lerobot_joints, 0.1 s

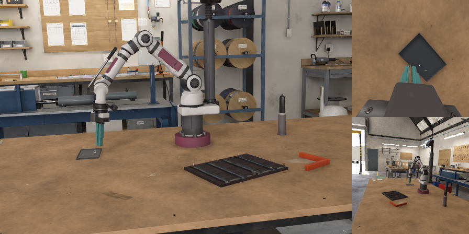R joints 79 41 100 -11 38 -35, 79 -436 54, 1 -10 -100, -80 -60 5, 6. Camera 1698 -378 447, -97 17 -18, 18 98 -3
{"j1.pos": 79.2, "j2.pos": 41.1, "j3.pos": 100.2, "j4.pos": -11.2, "j5.pos": 38.3, "j6.pos": -35.1, "grip.pos": 8}

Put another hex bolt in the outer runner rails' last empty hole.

{"j1.pos": 74.7, "j2.pos": 40.7, "j3.pos": 100.2, "j4.pos": -14.6, "j5.pos": 42.0, "j6.pos": -38.3, "grip.pos": 1}
